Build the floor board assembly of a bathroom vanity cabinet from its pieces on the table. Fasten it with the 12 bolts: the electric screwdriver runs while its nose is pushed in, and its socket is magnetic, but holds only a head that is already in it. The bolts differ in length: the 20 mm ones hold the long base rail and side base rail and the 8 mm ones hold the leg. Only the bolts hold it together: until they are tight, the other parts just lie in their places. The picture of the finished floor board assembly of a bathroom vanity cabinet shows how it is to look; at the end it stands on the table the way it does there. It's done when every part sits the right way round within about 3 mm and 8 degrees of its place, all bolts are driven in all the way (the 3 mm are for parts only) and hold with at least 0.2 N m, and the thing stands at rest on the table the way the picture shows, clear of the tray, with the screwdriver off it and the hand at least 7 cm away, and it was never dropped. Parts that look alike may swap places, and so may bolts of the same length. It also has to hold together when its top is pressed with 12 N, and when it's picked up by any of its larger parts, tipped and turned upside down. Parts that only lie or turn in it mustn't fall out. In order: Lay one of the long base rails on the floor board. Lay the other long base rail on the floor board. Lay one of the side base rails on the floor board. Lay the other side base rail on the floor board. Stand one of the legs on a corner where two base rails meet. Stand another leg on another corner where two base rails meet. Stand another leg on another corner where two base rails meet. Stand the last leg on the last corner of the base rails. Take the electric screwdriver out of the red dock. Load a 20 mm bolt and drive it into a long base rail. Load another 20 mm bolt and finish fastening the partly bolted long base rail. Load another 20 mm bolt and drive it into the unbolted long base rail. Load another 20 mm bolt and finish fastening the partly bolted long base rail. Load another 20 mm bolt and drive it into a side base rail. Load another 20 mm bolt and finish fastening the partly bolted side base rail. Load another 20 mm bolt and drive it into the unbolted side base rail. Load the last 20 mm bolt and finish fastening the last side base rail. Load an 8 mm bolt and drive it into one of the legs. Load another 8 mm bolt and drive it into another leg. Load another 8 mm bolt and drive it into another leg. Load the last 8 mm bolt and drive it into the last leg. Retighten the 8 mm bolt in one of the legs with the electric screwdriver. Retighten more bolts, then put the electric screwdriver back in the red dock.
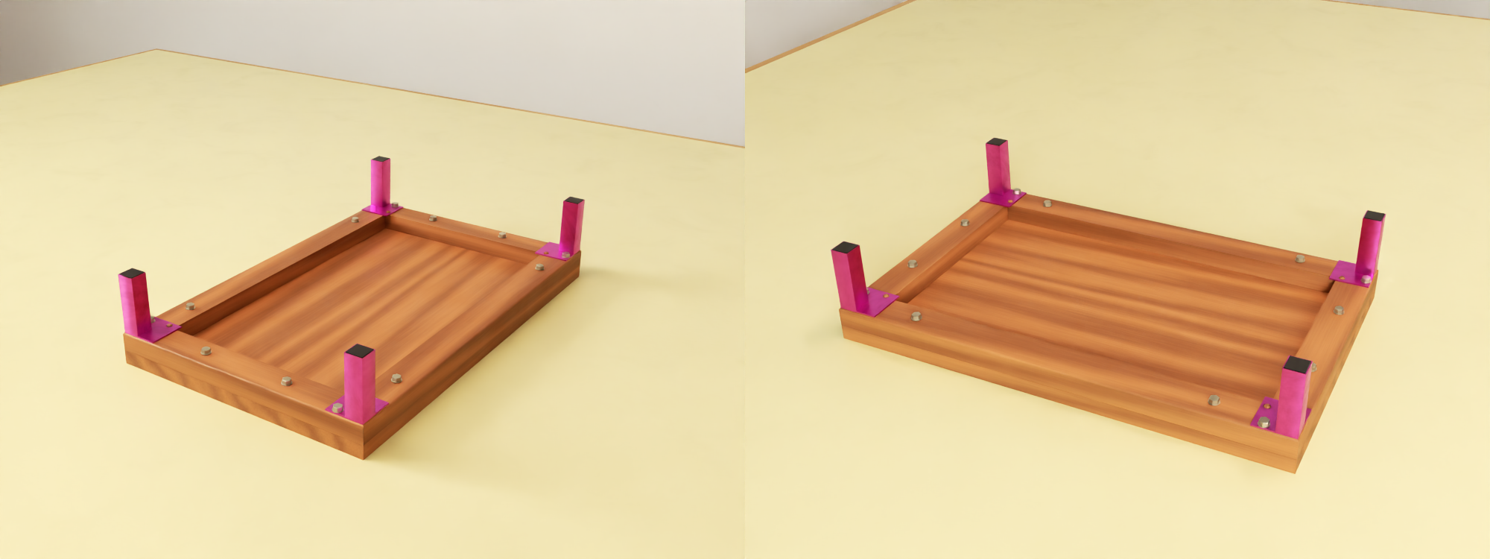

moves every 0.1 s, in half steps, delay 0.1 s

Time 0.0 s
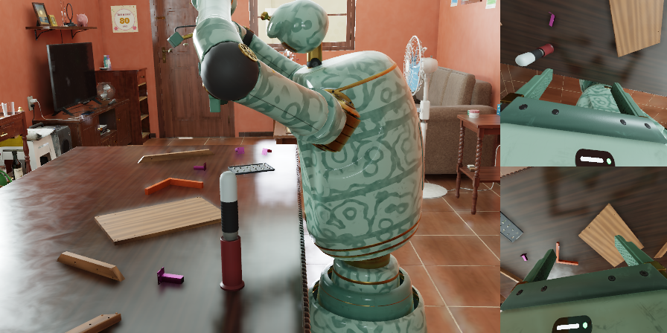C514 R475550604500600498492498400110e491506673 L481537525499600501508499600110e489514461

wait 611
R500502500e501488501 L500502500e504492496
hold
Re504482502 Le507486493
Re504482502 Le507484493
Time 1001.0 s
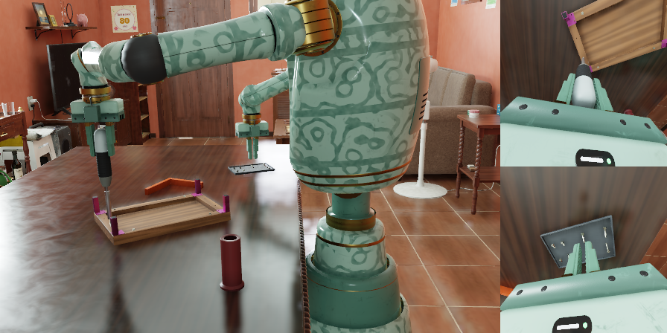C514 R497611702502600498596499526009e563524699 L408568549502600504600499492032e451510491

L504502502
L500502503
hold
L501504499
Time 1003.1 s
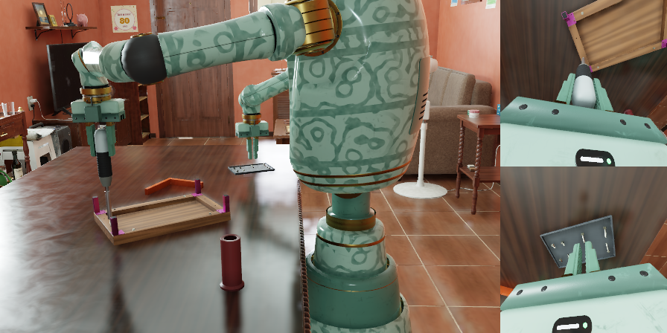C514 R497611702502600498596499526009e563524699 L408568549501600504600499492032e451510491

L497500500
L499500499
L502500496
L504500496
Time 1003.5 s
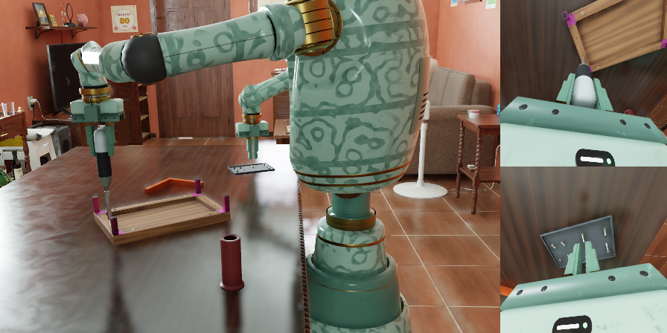C514 R497611702501600498596499526009e563524699 L408568549502600503600498492032e451510491

L506500500
hold
L501502504
L500502503
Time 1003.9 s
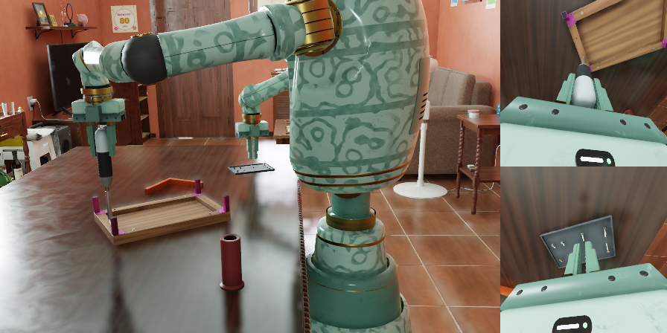C514 R497611702502600498596499526009e563524699 L408568549501600504600499492032e451510490

L500504497
hold
hold
hold
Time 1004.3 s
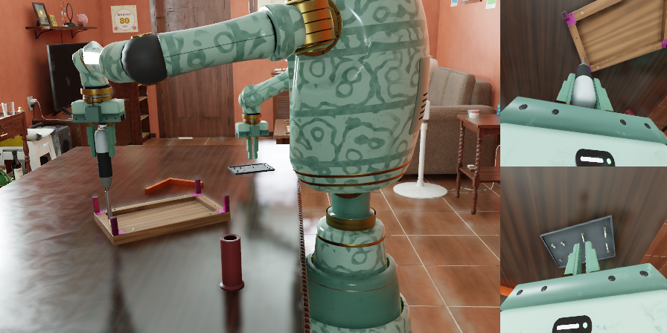C514 R497611702501600498596499526009e563524699 L408568549501600504600499492032e451510490

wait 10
L500498500
L501494501
L501490501
L501482504
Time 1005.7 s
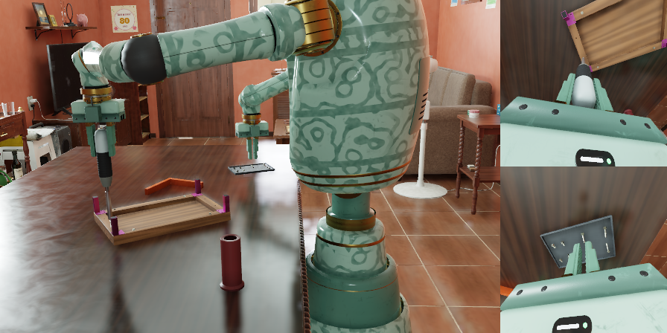C514 R497611702502600498596499526009e563524699 L408568549502600503600499492032e451510491

L503484506
hold
L501496501
hold
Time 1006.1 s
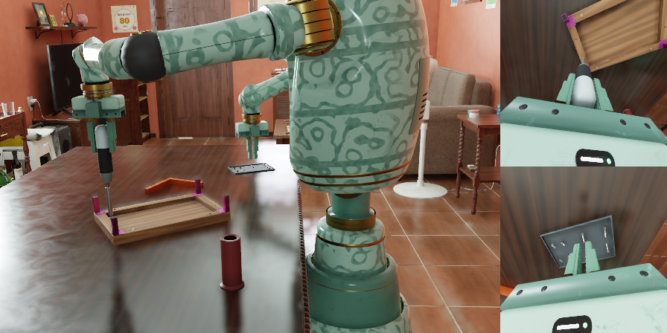C514 R497611702502600498596499526009e563524699 L408566550502600503600499492032e450509491

L500496500501500501500
hold
hold
hold
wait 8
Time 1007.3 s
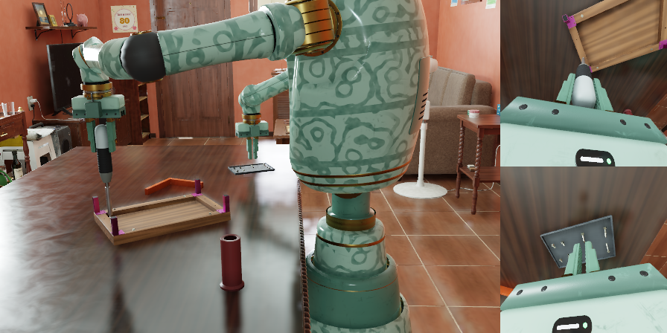C514 R497611702502600498596499526009e563524699 L408565550501600504600499492032e450509491

hold
hold
hold
hold
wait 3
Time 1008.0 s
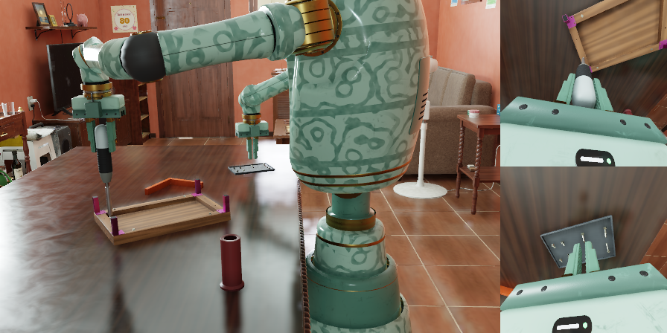C514 R497611702502600498596499526009e563524699 L408566550501600504600499492032e450509491

hold
hold
hold
hold
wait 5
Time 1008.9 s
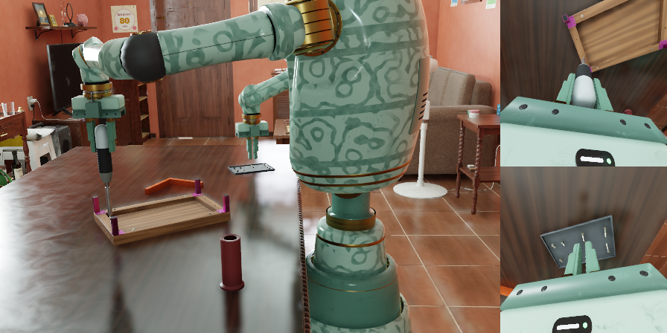C514 R497611702502600498596499526009e563524699 L408566550501600504600499492032e450509491

hold
hold
hold
hold
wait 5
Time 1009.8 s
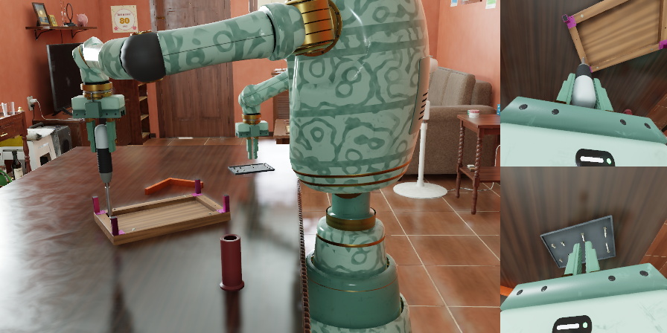C514 R497611702502600498596499526009e563524699 L408566550501600504600499492032e450509491

hold
hold
hold
hold
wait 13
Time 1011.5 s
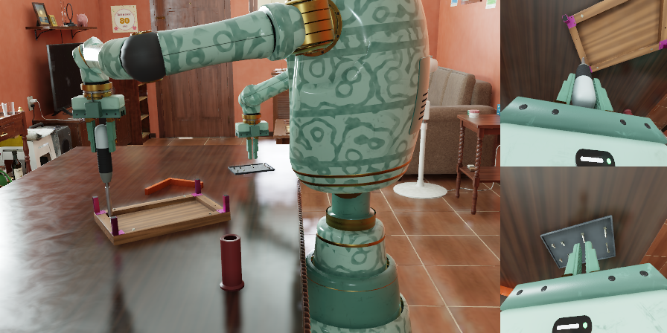C514 R497611702502600498596499526009e563524699 L408566550501600504600499492032e450509491

hold
hold
hold
hold
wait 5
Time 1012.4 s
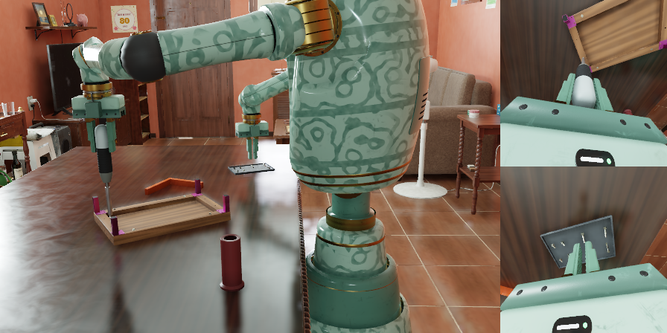C514 R497611702502600498596499526009e563524699 L408566550501600504600499492032e450509491

hold
hold
hold
hold
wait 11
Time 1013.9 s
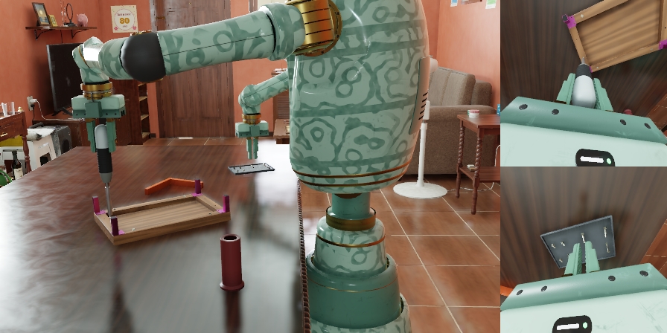C514 R497611702502600498596499526009e563524699 L408566550501600504600499492032e450509491

hold
hold
hold
hold
hold
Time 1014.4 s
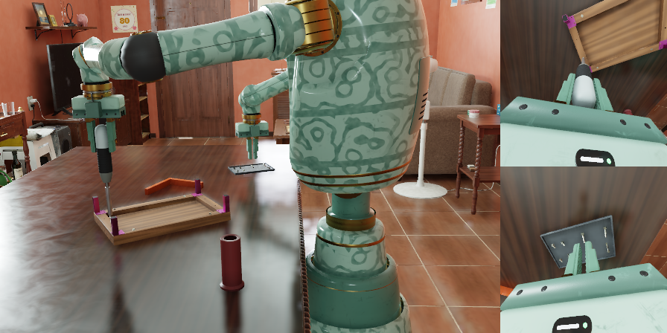C514 R497611702502600498596499526009e563524699 L408566550501600504600499492032e450509491

hold
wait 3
L501498499
L502502496
L502504493
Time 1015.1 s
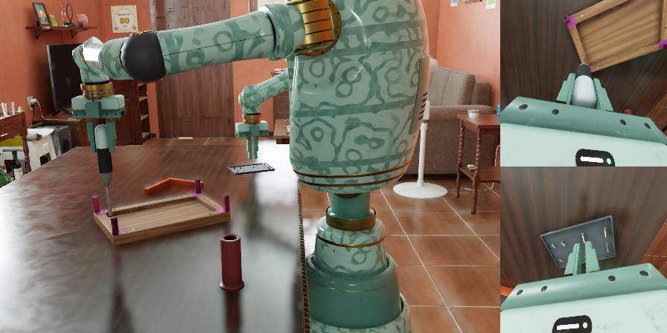C514 R497611702502600498596499526009e563524699 L408566550501600504600499492032e450509491

L502506493
L502506496
L501504499
L500502500
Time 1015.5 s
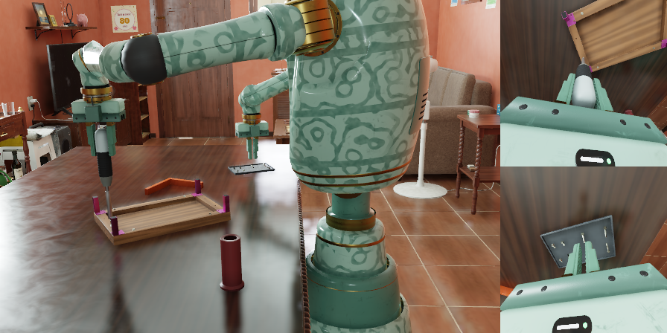C514 R497611702502600498596499526009e563524699 L408568549501600504600499492032e451510490

L500502500
L500504500
hold
hold
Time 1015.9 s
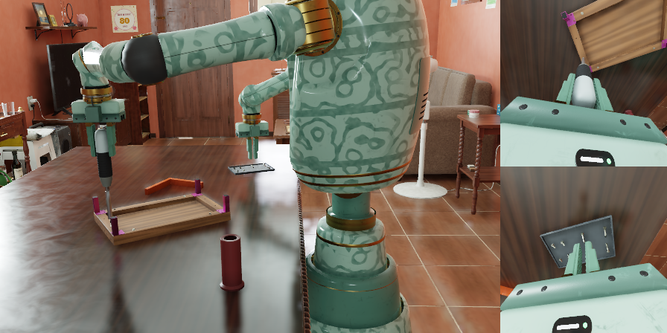C514 R497611702501600498596499526009e563524699 L408568549501600504600499493032e451510490

hold
hold
hold
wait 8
L501498499
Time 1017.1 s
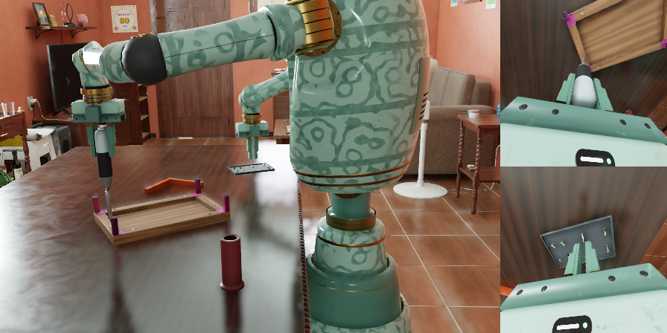C514 R497611702501600498596499526009e563524699 L408568549501600504600499493032e451510490

L501496499
hold
L500498500
L497500500
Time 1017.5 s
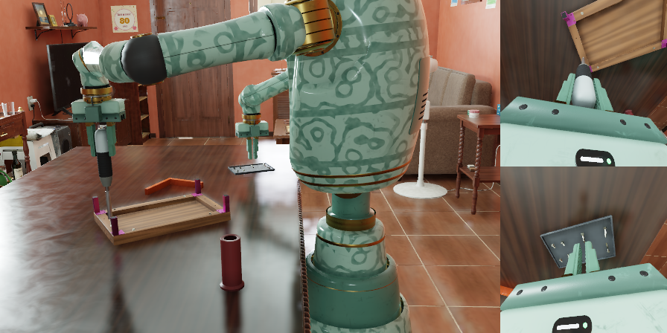C514 R497611702502600498596499526009e563524699 L408568549501600504600499492032e451510490

hold
L500500497
L502500496
L504500499
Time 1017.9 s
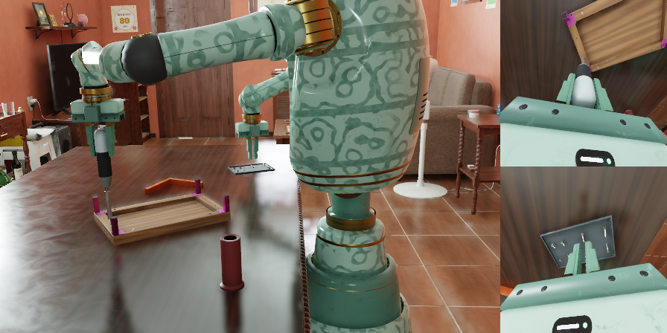C514 R497611702502600498596499526009e563524699 L408568549502600504600499492032e451510490

L504502502
L501502501
L500502503
L500504500
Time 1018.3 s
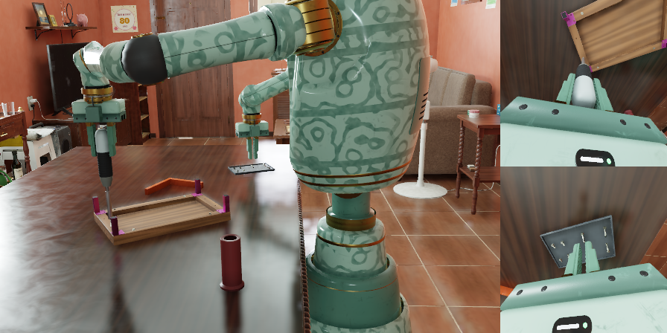C514 R497611702501600498596499526009e563524699 L409568549501600504600499493032e451510490

hold
L500504497
hold
hold
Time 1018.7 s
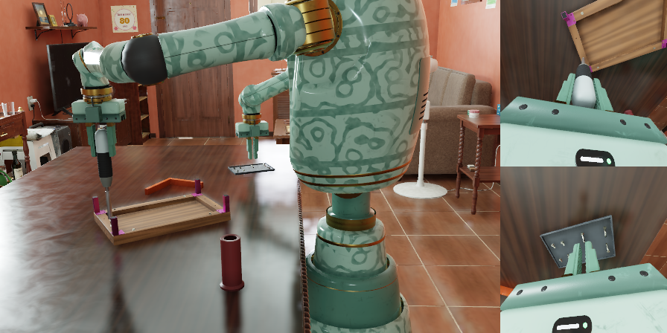C514 R497611702501600498596499526009e563524699 L408568549501600504600499492032e451510490

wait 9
L500500500
L500496500
hold
L499500499
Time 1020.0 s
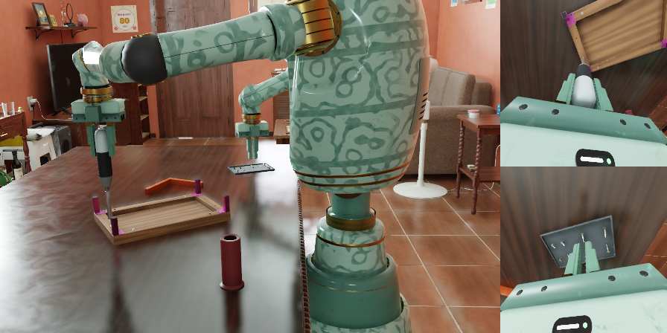C514 R497611702502600498596499526009e563524699 L408568549501600504600499492032e451510490

L499502499
L499502499
L500502497
L502502496
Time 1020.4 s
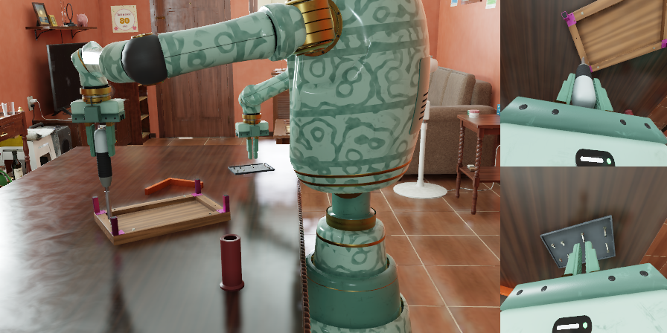C514 R497611702501600498596499526009e563524699 L408568549502600504600499492032e451510490

L503502497
L504500499
L503500503
L500500503
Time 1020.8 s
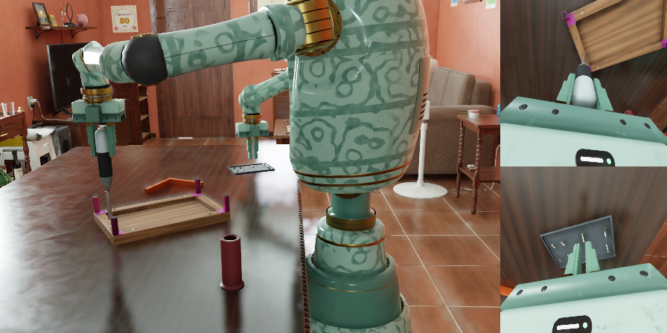C514 R497611702502600498596499526009e563524699 L409568549501600504600500493032e451510490

L499502501
L500504497
hold
hold
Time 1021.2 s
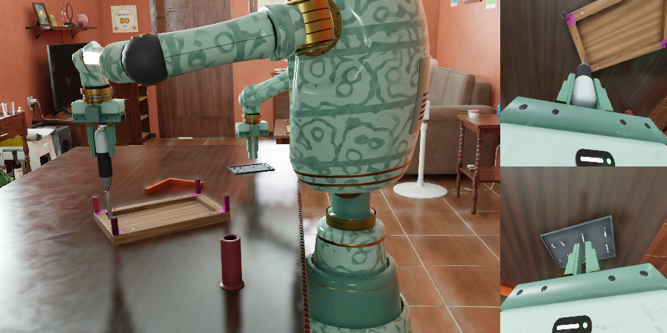C514 R497611702501600498596499526009e563524699 L408568549501600504600499492032e451510490

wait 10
L499500499
L499496499
L499492501
L500484506
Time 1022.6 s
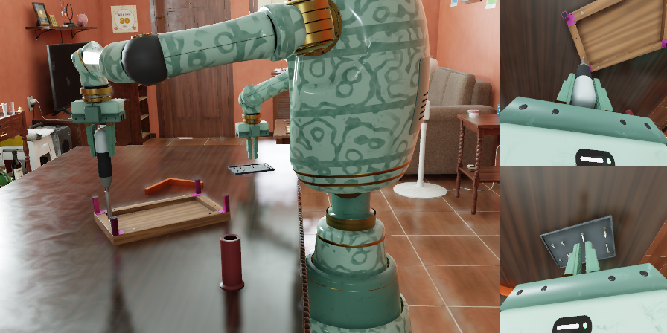C514 R497611702502600498596499526009e563524699 L408568549501600504600499493032e451510490

L501482507
L504486507
hold
L501496501
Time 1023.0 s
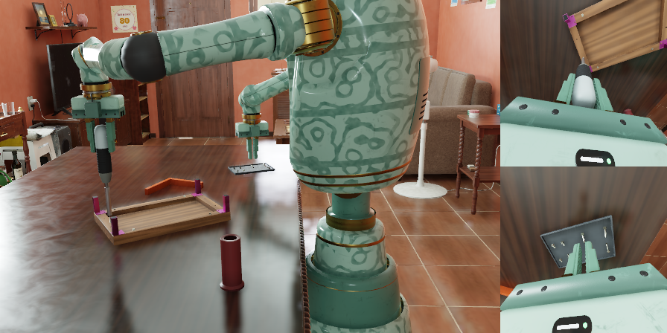C514 R497611702502600498596499526009e563524699 L408565550501600504600499493032e450509491

hold
hold
hold
hold
hold
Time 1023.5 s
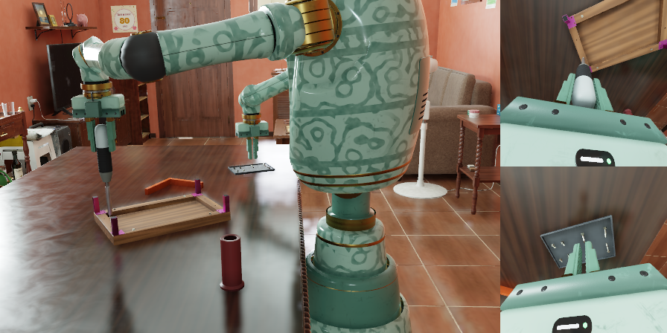C514 R497611702502600498596499526009e563524699 L408565550501600504600499492032e450509491

hold
hold
hold
hold
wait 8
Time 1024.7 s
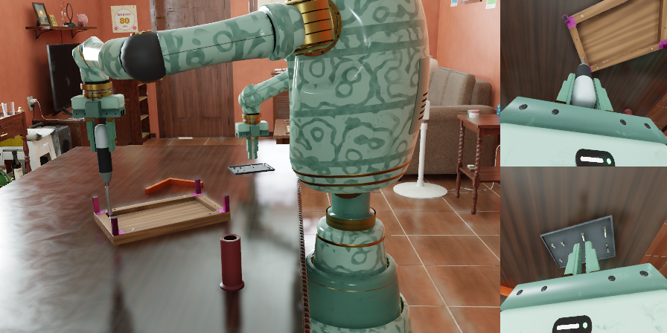C514 R497611702502600498596499526009e563524699 L408565550501600504600499492032e450509491

hold
hold
hold
hold
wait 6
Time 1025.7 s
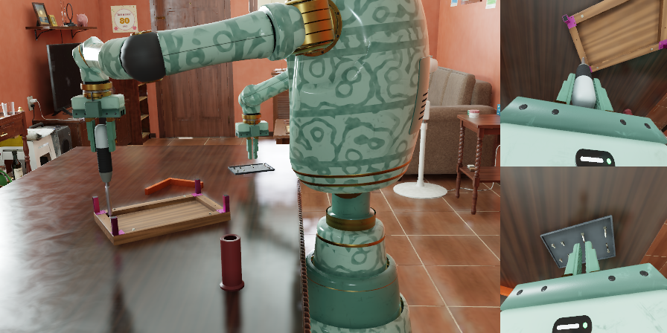C514 R497611702502600498596499526009e563524699 L408565550501600504600499492032e450509491

hold
hold
hold
hold
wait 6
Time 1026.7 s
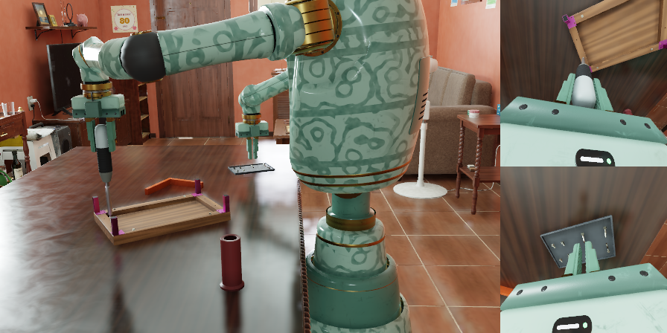C514 R497611702502600498596499526009e563524699 L408565550501600504600499492032e450509491

hold
hold
hold
hold
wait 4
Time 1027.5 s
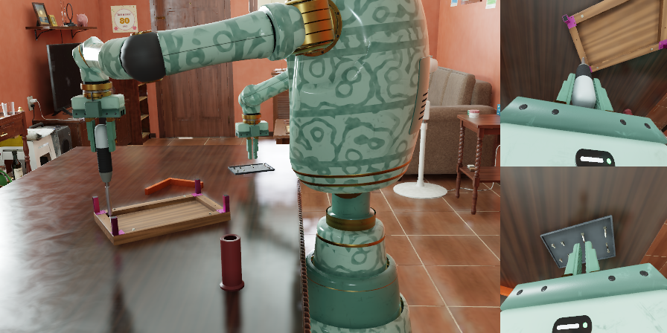C514 R497611702502600498596499526009e563524699 L408565550501600504600499492032e450509491

hold
hold
hold
hold
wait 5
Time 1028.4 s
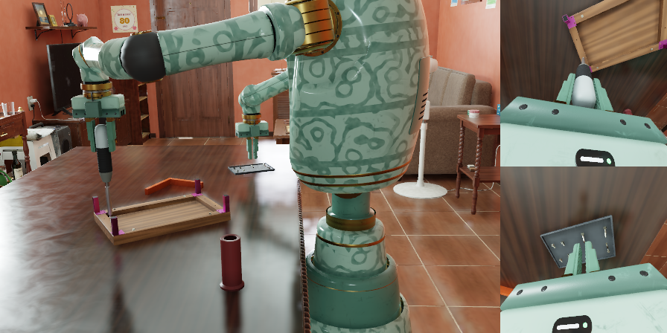C514 R497611702502600498596499526009e563524699 L408565550501600504600499492032e450509491

hold
hold
hold
hold
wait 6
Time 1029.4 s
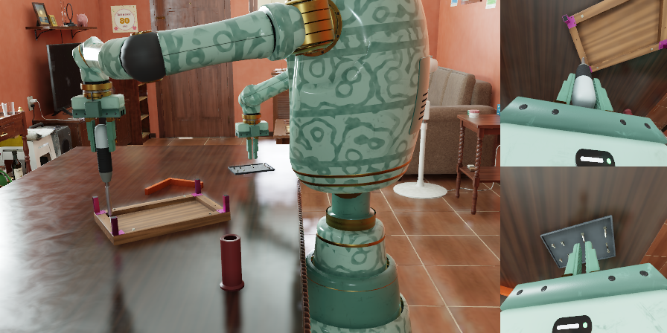C514 R497611702502600498596499526009e563524699 L408565550501600504600499492032e450509491

hold
hold
hold
hold
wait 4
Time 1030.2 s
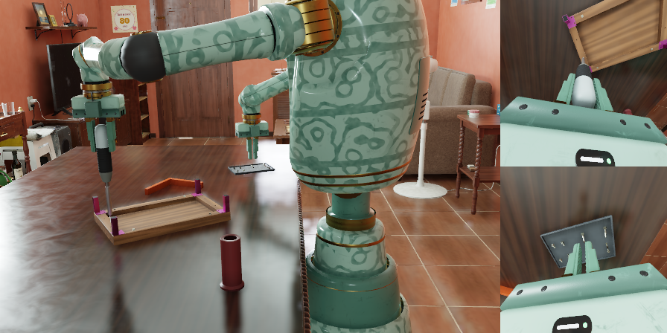C514 R497611702502600498596499526009e563524699 L408565550501600504600499492032e450509491

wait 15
L501498499
L500502494
L500506492
L503506494
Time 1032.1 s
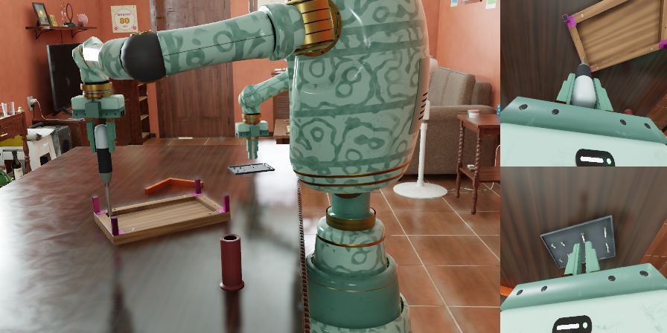C514 R497611702502600498596499526009e563524699 L408566550501600504600499492032e451509491

L503506497
L501504499
L501502499
L501502499
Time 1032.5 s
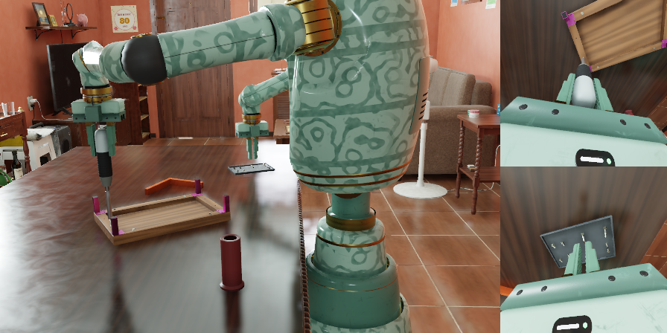C514 R497611702502600498596499526009e563524699 L408568549501600504600499492032e451510490

L501504499
hold
hold
hold
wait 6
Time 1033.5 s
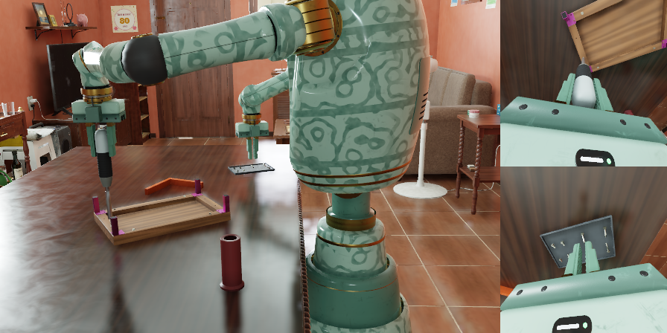C514 R497611702501600498596499526009e563524699 L408568549501600504600499493032e451510490

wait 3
L500500500
L500496497
L500496497
L500498500
L500498500
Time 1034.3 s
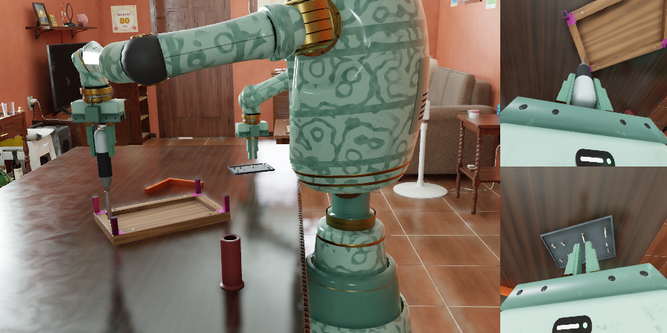C514 R497611702502600498596499526009e563524699 L408568549501600504600499493032e451510490

L500498500
L499498499
L500498497
L503496497
